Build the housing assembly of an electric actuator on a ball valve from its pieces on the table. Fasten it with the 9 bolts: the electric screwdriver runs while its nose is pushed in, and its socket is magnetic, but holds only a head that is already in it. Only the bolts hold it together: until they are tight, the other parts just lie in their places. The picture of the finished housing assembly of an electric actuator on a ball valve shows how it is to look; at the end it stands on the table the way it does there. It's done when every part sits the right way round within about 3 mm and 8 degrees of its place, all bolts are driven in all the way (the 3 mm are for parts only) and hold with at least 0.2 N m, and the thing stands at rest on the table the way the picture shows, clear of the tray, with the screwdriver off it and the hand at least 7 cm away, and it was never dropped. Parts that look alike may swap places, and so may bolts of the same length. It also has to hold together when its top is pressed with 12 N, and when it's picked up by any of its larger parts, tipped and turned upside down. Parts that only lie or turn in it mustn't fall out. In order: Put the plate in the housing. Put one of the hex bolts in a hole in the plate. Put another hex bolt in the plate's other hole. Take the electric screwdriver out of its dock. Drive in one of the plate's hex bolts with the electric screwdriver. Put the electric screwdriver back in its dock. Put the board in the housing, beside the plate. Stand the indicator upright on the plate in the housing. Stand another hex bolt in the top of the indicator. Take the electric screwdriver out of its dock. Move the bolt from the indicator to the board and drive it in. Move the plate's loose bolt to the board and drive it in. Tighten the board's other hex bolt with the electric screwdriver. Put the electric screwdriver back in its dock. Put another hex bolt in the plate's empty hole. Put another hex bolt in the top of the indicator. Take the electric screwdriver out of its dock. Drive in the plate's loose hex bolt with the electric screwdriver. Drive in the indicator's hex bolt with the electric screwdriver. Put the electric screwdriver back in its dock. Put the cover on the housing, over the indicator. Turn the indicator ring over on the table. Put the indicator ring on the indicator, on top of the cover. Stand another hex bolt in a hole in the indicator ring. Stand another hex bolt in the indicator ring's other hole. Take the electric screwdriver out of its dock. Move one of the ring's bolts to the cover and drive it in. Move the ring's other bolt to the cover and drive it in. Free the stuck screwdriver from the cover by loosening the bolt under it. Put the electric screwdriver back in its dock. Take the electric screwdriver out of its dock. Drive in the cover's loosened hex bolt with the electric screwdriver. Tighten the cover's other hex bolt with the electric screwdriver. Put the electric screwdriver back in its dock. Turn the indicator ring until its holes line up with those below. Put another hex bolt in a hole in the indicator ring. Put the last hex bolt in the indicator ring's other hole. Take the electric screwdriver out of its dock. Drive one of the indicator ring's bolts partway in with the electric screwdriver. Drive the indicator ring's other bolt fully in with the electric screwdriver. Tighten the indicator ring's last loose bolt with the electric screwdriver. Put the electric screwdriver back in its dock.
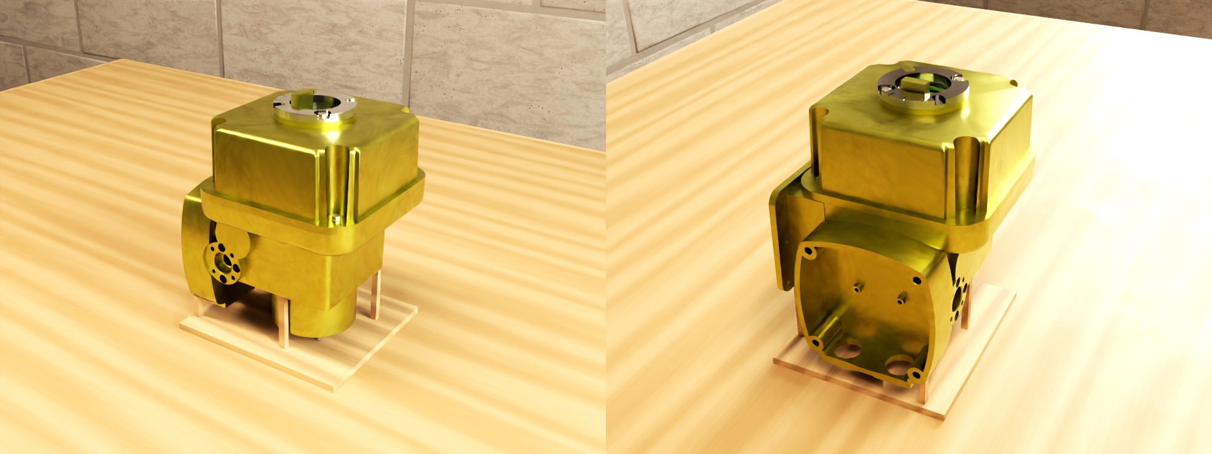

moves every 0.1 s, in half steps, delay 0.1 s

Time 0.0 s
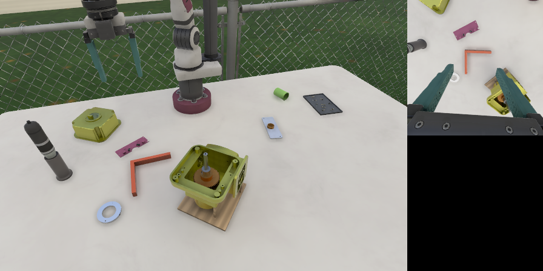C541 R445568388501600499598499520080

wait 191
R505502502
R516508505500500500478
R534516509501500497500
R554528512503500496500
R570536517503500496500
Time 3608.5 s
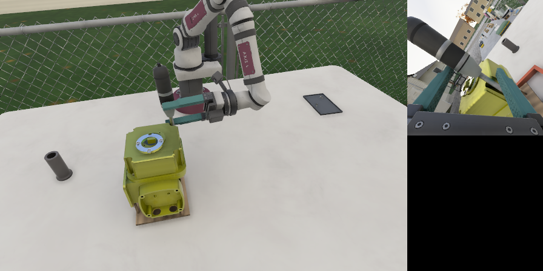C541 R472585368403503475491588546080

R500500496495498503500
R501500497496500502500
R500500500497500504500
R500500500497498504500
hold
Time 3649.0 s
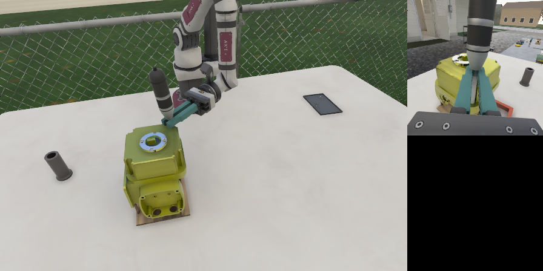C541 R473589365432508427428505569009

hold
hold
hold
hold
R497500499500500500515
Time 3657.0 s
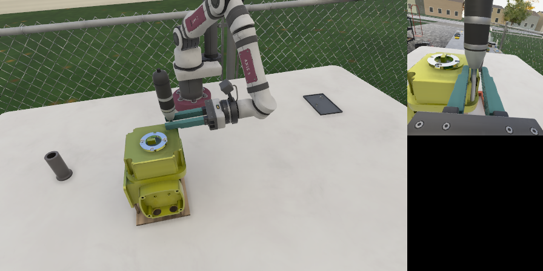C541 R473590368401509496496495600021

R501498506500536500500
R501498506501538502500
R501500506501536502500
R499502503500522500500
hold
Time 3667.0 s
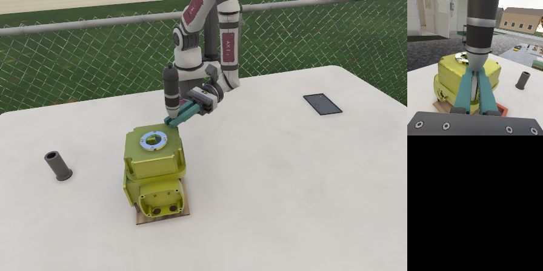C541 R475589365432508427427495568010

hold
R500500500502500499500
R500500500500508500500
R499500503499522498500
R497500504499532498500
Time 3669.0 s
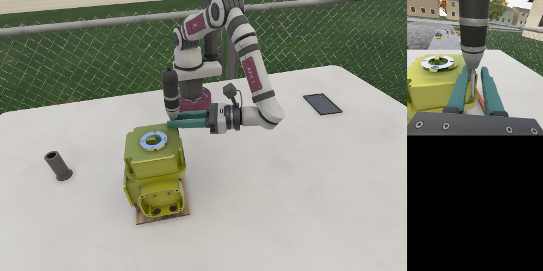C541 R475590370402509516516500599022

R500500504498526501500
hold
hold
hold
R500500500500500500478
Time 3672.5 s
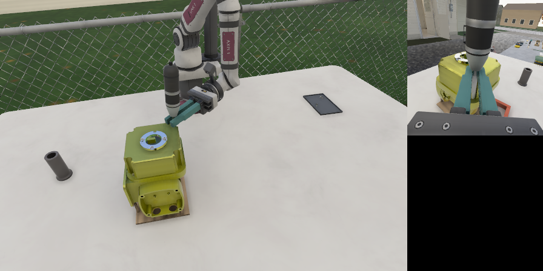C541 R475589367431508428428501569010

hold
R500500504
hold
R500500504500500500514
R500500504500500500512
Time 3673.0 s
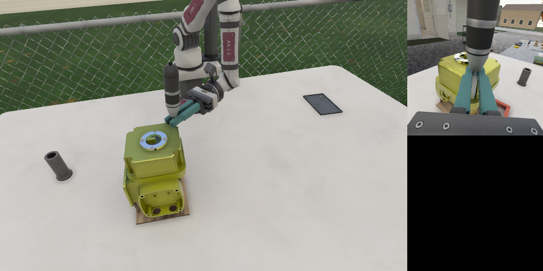C541 R475589366431508428428501569010

hold
hold
hold
hold
R500500500500504500500
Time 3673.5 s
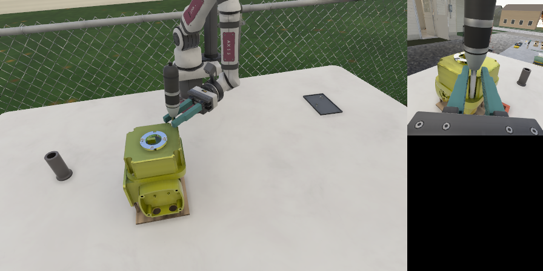C541 R475589367431508428428501569022

R498498501500516500500
R497498504499526498500
R497500504499532498500
R498500505499534498500
R498500505499534498500
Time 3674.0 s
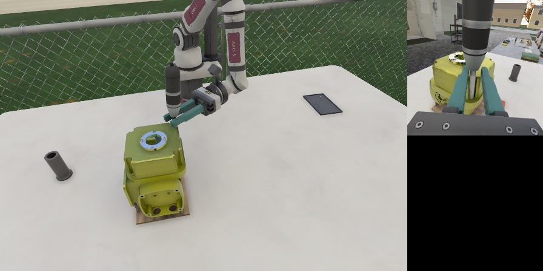C541 R474589368419509442442502582022

R497500504497534499500
R497500504498534501500
R499498503500534500500
R500498504499534498500
R498500505497534499500
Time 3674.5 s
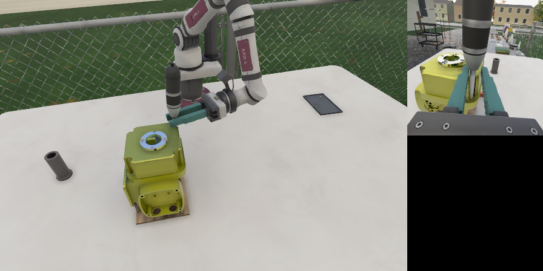C541 R474589369405509471471503596022

R497500504498532501500
R497500504498532501500
R500500504498534501500
R500500504498534501500
R499500503498532501500
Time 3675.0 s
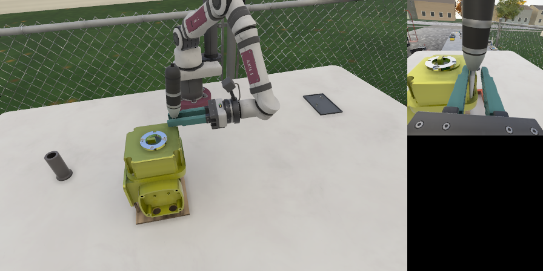C541 R474589370400509501502504600022

R499500503498532501500
R500498504498532501500
R500500504498530501500
R499500503500518500500
R500500500500506500500
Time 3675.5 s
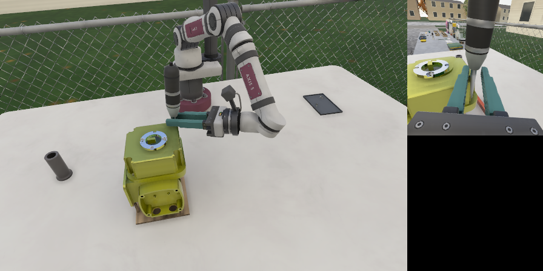C541 R474590371405510529530505595022

R500500500
R500500500500500500478
R500500500
hold
hold
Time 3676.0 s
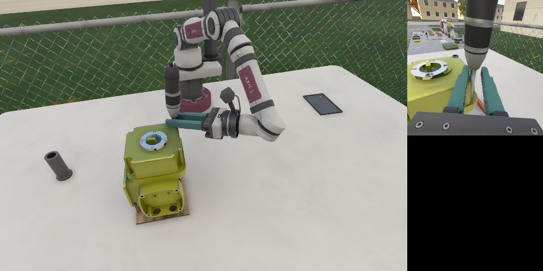C541 R474590371405510530531505595013

hold
hold
hold
hold
R502500504502498499500
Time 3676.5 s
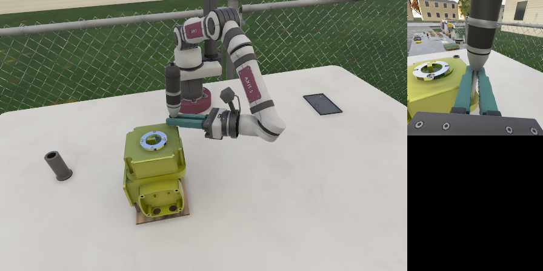C541 R474589371405510530530507595010

R501500502503484501500
R500500500504470500500
R501500502504464500500
R501500502502464499500
R500500500502464499500
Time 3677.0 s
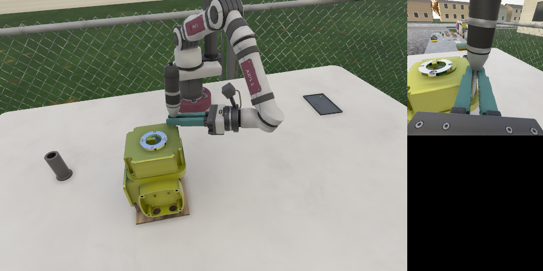C541 R474589370401509508508507599010

R502500499504464500500
R503500501504464500500
R503500501503464501500
R500500500503464501500
R500500500504464500500
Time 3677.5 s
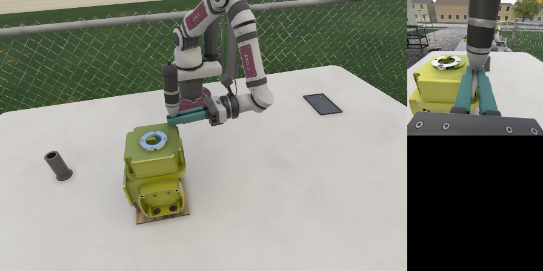C541 R474589369404508473473508596009

R500500500503464501500
R500498500503466501500
R500498500503466501500
R500498500503464501500
R500498500502464504500
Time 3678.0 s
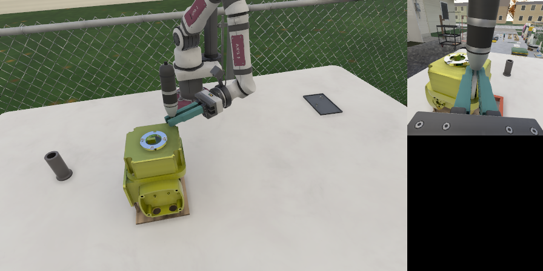C541 R474589367419509442442507581009

R501500502501468502500
R499500503503480501500
hold
hold
hold
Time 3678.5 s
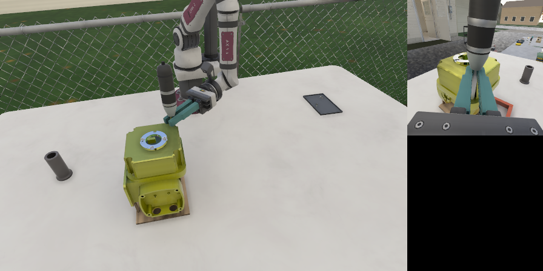C541 R474589367432509428428507569009

hold
hold
R499500503501502502500
hold
hold
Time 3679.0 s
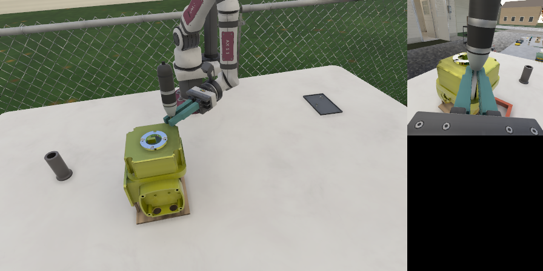C541 R474589367432508427428507569010

hold
R499500503503500501514
R499500503503500501512
hold
hold
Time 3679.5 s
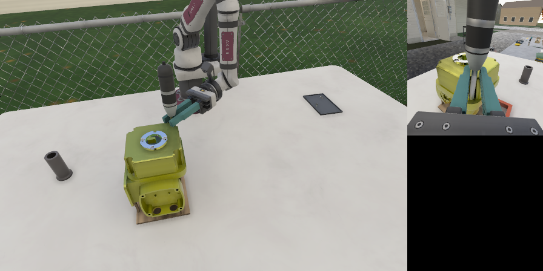C541 R474589367431508428428506569022

R498500501500506500500
R496500502500520500500
R497500504500532500500
R497500504499536498500
R496498505499538498500
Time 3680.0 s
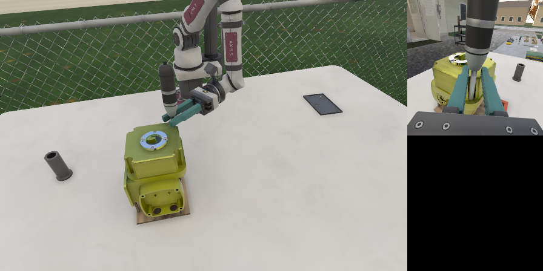C541 R473589368421509440440506580021

R496498505500538500500
R498500505500538500500
R498500505498538501500
R498500505498538501500
R498500505500538500500
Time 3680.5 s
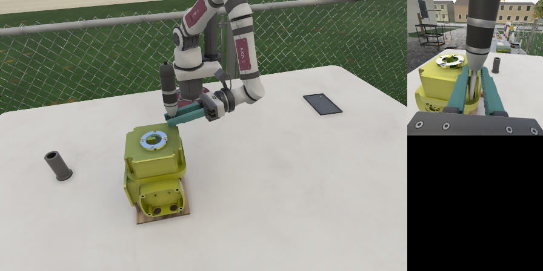C541 R473589370405509471471507596021

R500500504500536500500
R500498504500536500500
R500498504500536500500
R498500505500538500500
R498500505501538502500
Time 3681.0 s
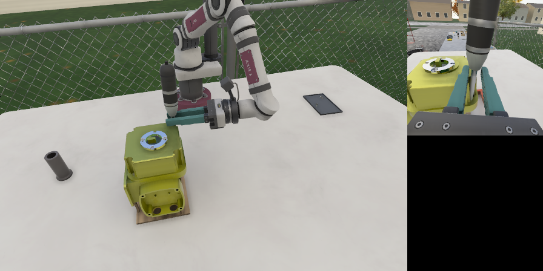C541 R473589371401510505505506600021

R500498504501536502500
R500500504500530500500
R499502503500518500500
hold
hold
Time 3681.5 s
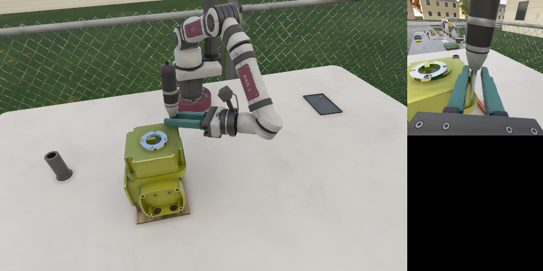C541 R473590372405510530531505595021

R500498500500498500478
hold
R500500500
hold
hold
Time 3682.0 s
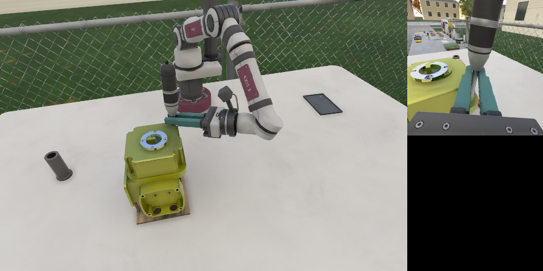C541 R473589371405510529529506595010

hold
hold
hold
R502502504503496501500
R500502500504482500500
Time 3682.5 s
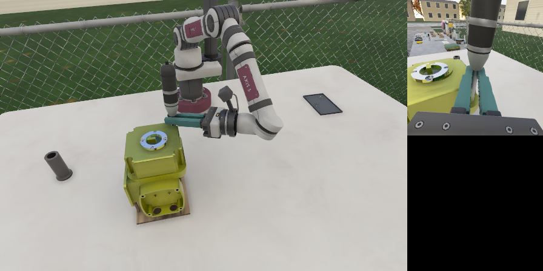C541 R473589371405510528529507595010

R499502498504468498500
R499502498504464498500
R499502498503464501500
R500502500503464501500
R501502497503462501500
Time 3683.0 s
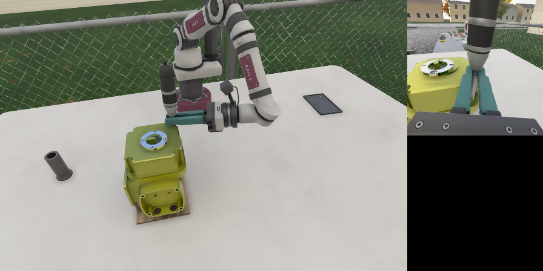C541 R473589370400509499500508600010

R501502497503462501500
R499502498504464500500
R499502498504464500500
R499502498503464501500
R501502497503464501500
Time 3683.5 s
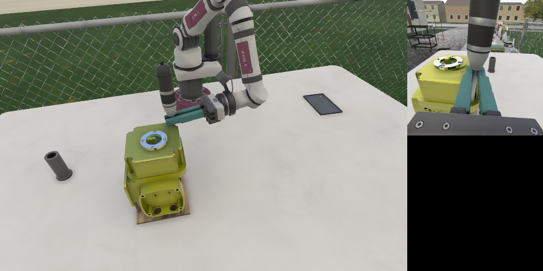C541 R473589368407509464465508593010

R501500497503464501500
R500500496503462501500
R498500496504464503500
R499500498502466504500
R500500500501470502500
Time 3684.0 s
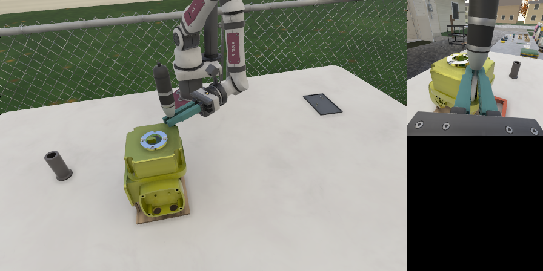C541 R473589367425509435435507576010

hold
hold
R498500501502500504500
hold
R498500501501500502500
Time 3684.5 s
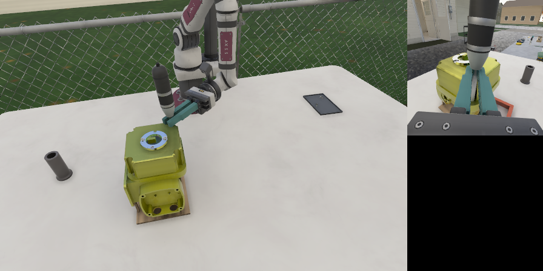C541 R473589367432509427427507568009

R496500502
hold
hold
hold
hold
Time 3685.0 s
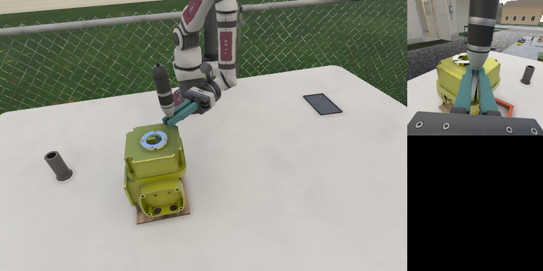C541 R473589367432509427427507568009

hold
hold
hold
hold
hold
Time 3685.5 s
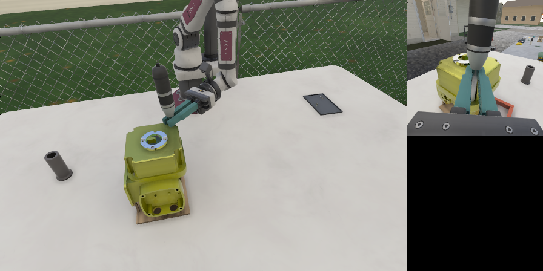C541 R473589367432509427427507568009

hold
hold
hold
hold
hold
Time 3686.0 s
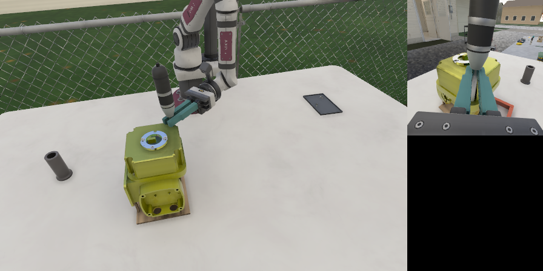C541 R473589367432509427427507568009

hold
hold
hold
hold
hold
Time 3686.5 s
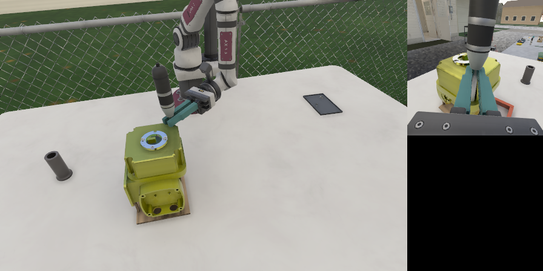C541 R473589367432509427427507568010

hold
hold
hold
hold
hold
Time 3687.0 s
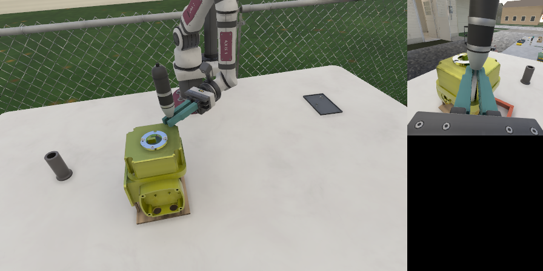C541 R473589367432508427427507568010

hold
hold
hold
hold
hold
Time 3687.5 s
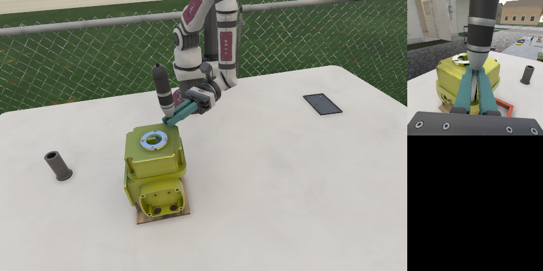C541 R473589367432508427427507568010

hold
hold
hold
hold
hold
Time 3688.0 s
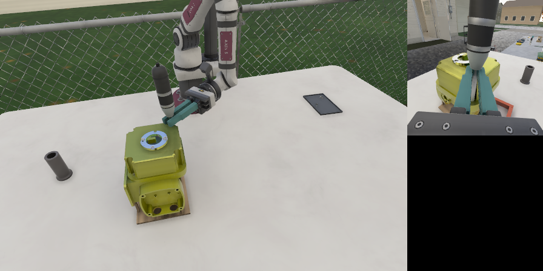C541 R473589367432509427427507568010

hold
hold
hold
hold
hold
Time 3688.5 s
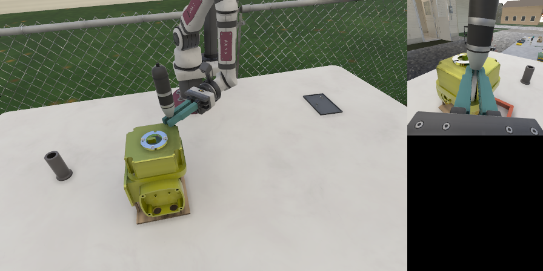C541 R473589367432509427427507568010

hold
hold
hold
hold
hold
